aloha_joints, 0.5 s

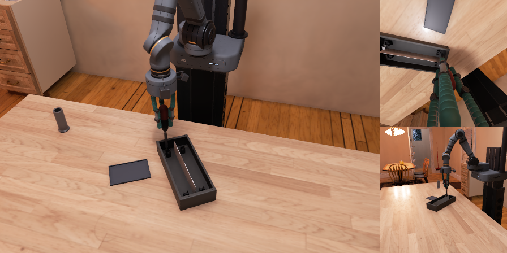R joints -20 33 20 135 -6 28 -22, 467 -7 168, 1 1 -100, 0 -100 -1, 32. Torso joints 783. Base. Camera 1294 323 886, -74 -21 -64, -27 96 -1
[-0.344, 0.581, 0.347, 2.355, -0.104, 0.497, -0.380, 0.25, 0.783, 0.000, 0.000, 0.000]

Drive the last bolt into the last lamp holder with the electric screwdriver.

[-0.348, 0.582, 0.360, 2.355, -0.100, 0.481, -0.372, 0.00, 0.783, 0.000, 0.000, 0.000]
